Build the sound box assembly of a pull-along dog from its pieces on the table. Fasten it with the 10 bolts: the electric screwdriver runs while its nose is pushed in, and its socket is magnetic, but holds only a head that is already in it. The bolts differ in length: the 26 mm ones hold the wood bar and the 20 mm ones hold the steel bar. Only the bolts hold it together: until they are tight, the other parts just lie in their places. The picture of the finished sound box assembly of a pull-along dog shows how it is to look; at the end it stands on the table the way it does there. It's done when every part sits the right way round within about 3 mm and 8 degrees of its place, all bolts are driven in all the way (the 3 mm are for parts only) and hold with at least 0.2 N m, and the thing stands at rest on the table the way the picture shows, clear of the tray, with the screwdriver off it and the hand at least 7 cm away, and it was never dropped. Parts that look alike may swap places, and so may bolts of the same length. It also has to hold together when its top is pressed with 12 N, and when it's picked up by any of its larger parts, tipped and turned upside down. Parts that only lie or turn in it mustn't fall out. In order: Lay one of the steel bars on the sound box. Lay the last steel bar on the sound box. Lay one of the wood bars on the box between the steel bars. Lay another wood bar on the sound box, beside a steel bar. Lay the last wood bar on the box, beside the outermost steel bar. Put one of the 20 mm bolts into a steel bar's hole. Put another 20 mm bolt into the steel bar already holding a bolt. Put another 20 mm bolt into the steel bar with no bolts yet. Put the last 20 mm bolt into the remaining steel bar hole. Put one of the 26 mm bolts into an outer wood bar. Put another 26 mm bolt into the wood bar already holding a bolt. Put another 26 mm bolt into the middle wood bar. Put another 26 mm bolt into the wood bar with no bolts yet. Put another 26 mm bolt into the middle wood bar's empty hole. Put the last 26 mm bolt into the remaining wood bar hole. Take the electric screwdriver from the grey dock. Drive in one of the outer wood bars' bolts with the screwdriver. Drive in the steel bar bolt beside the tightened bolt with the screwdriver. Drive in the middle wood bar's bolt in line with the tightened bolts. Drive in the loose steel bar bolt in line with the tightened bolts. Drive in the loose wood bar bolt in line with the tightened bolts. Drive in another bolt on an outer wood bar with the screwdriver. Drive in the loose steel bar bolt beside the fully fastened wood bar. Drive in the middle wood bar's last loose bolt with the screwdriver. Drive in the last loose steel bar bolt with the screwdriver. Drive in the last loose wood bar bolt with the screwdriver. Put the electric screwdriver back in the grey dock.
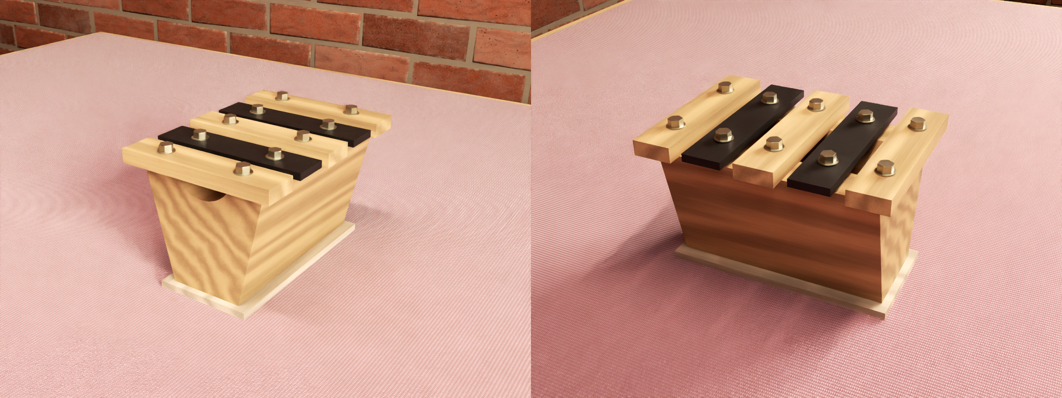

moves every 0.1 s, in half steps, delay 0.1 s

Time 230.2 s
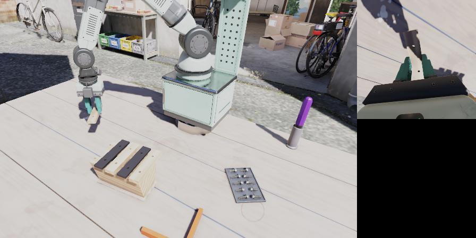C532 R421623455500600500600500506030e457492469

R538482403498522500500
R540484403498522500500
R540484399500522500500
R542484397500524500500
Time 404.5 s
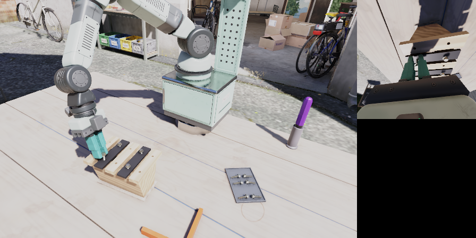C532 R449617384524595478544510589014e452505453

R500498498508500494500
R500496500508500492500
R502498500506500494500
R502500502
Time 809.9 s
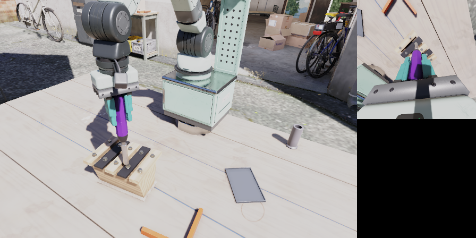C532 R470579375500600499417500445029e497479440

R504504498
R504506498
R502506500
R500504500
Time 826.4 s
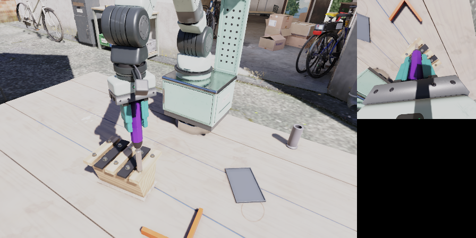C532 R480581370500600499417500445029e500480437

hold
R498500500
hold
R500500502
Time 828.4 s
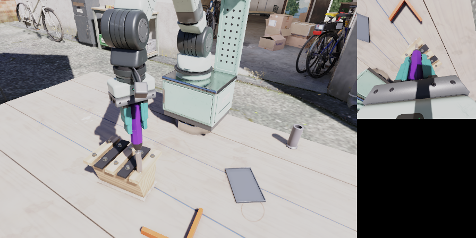C532 R480582370501600499417500445029e500480437

R498506500
hold
R500508500
hold
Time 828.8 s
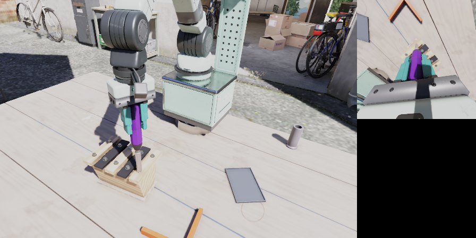C532 R480582370501600499417500445029e499481437

hold
R500506500
R500508500
hold
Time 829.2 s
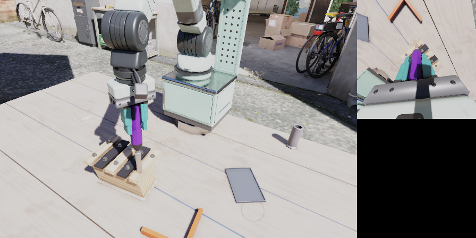C532 R480583370501600499417500445029e500481436

hold
hold
R500506502
R500508500
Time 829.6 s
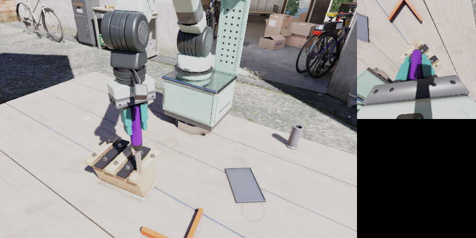C532 R480583370501600500417500445029e499481436

hold
hold
hold
R500508500
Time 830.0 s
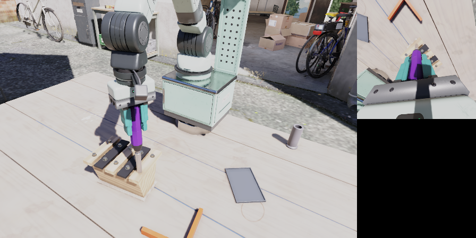C532 R480583370500600500417500445029e499481436

hold
hold
R502506500
hold
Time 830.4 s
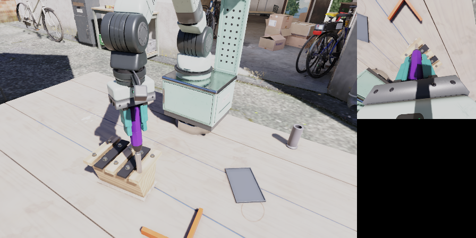C532 R480584370501600500417500445029e499481436

R500508500
hold
R500508500
hold
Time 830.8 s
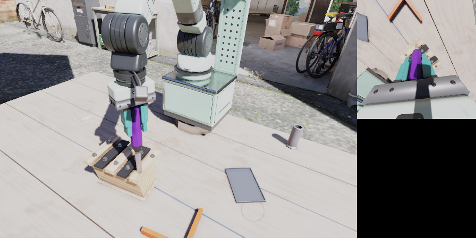C532 R480584370500600500417500444029e499481436

hold
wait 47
R500504500
R500498500
R502484500
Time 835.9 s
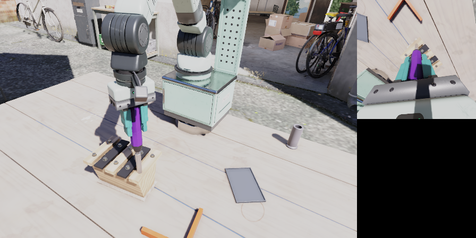C532 R480584370500600500417500445029e499481436

R504472500
R510460500500498500500
R522458501500494500500
R546466502500488500500
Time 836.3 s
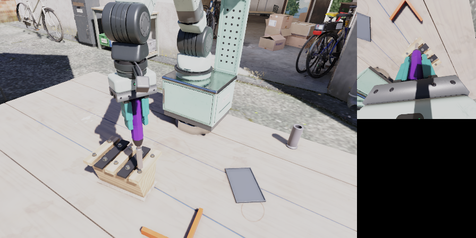C532 R481578370500600499417500444029e501479438

R568476504500482500500
R586486509500476500500
R596494515500474500500
R605498520500472498500
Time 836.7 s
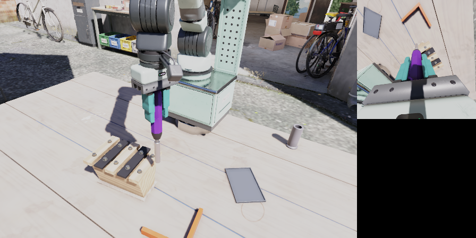C532 R496574372500600499426500433029e506476442

R603500522502472498500
R603498524500472500500
R603498526500472500500
R601498528500472500500
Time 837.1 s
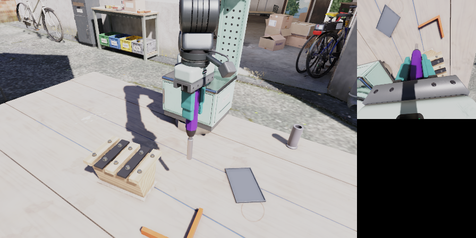C532 R517574376500600499441500419029e514473445

R603498530502470500500
R603498532500472500500
R601500534500472498500e522496509
R603504538500472498500
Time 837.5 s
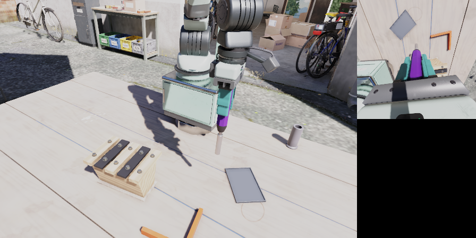C532 R539574382500600500459500409029e520471448

R599506542500472500500
R600504544500472500500
R596506548500472500500
R594508551500472498500
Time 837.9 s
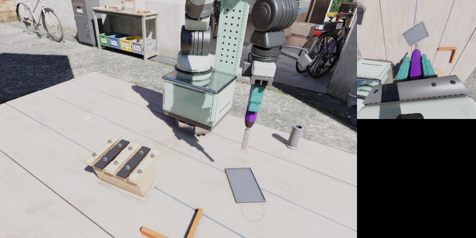C532 R560575390500600500478500402029e526471449

R596508554500472498500
R594506555502472500500
R590504557502472500500
R590504559500472500500
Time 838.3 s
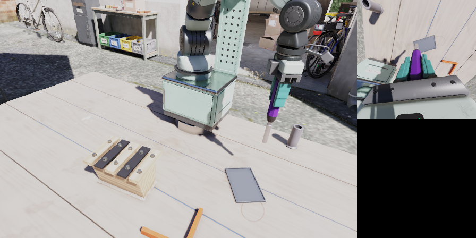C532 R580577401501600501498501400029e532471449

R588504561500472498500
R588506563500470498500e532510491
R582506563500472500500
R582506567500472500500
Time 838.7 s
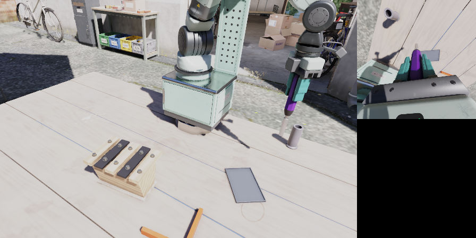C532 R598579413501600501519500402029e539473448

R581508571500472500500
R579508573500470500500
R577512575500470500500
R571514571500472498500
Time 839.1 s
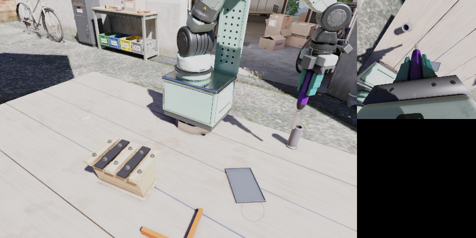C532 R616581430500600500541500409029e551477447

R564516566500474498500
R548518552500480500500
R531518533500488500500
R515516519502494500500
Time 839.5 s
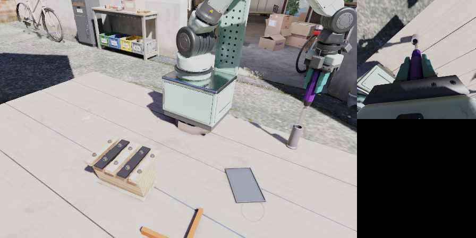C532 R626585440500600500553500415029e559479447

R506512508e506508490
R502506504
hold
hold
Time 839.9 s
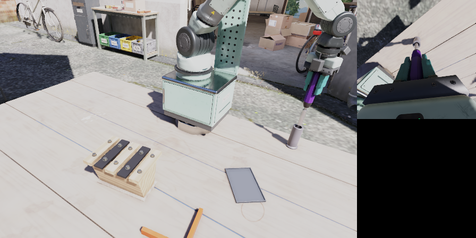C532 R628587442500600501555501416029e561482446

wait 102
R500504500
R500510498498500500500
R500526500
R500544500
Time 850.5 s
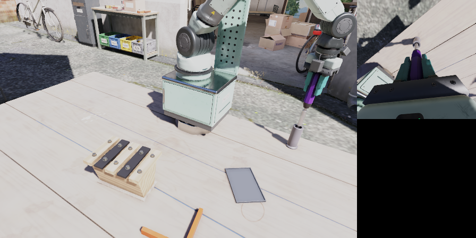C532 R628588441500600501555500416029e562482446

R500558500
R500560500
R498562500
R498562498
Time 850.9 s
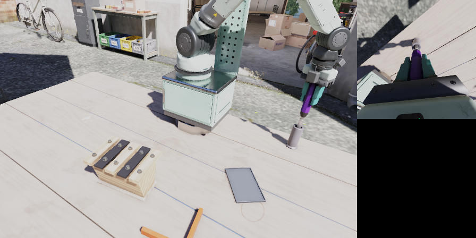C532 R628599442500600500555500416029e567486444

R498552498
R498538502e518522489
R500522502
R500510502
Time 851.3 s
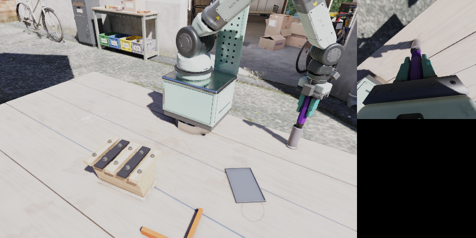C532 R628610441500600500555500416029e572492441

R500504500
hold
hold
hold
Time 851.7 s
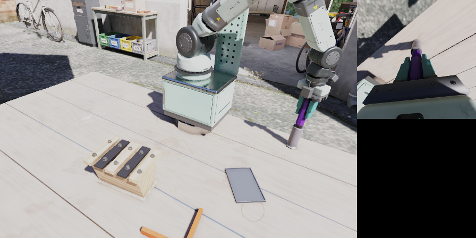C532 R628612442500600501555500416029e573493441

hold
hold
hold
R502500500498500500516
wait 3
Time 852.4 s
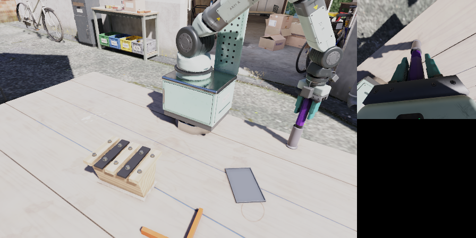C532 R628612442500600500555500416045e573493441

hold
R500494500
R500486500
R500470500
R500456500
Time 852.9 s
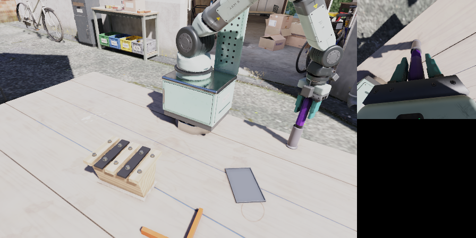C532 R628611442500600500555500416045e573492441

R500442500
R500436502
R500432500
R502436500
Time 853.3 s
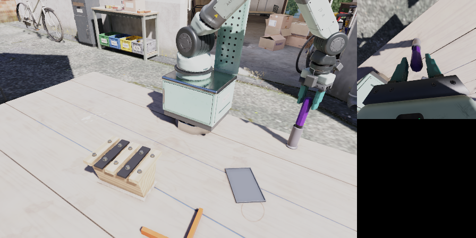C532 R628600442500600500554500416045e567486444

R500442498
R500452500e478486503
R498468500
R500480500
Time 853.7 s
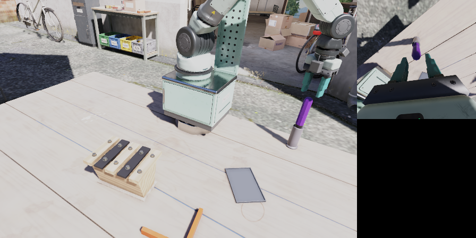C532 R628588442500600500555500416045e562481447

R500492500
hold
hold
hold
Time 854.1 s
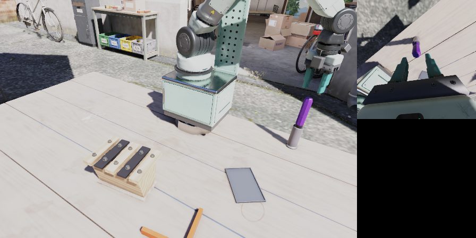C532 R628585442500600500555500416045e560481447

hold
hold
hold
hold
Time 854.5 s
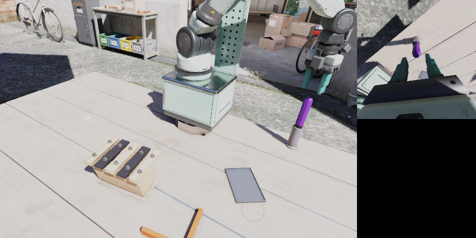C532 R628585442500600500555500416045e560481447

hold
hold
hold
hold
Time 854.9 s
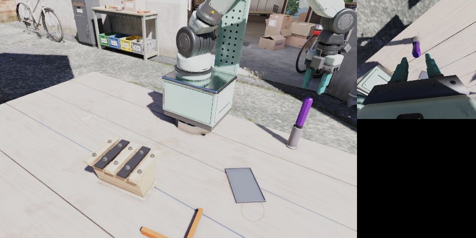C532 R628585442500600500555500416045e560481447

done
